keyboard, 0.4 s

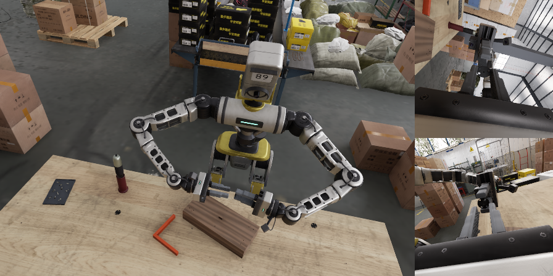R 132 838 664, 98 0 -22, -22 5 -97, 21. L 178 837 654, -93 -4 37, 2 -100 -6, 26. Base. Camera 1077, 5 65 76, 100 -7 0

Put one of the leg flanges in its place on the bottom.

R> d21 r2 s3 i1 e1 j2 L> x2
